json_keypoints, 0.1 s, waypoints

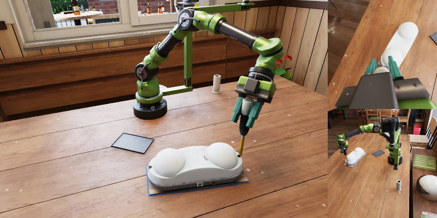R 508 160 204, 30 -52 -80, -87 -50 0, 35. Camera 967 -203 556, -84 24 -49, 30 95 -5
{"arm": {"points": [471.5, 222.4, 299.6, 531.6, 173.5, 203.9, 484.3, 146.1, 203.8]}}

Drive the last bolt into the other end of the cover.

{"arm": {"points": [471.0, 222.2, 292.7, 516.1, 165.2, 196.7, 498.8, 155.1, 196.7]}}
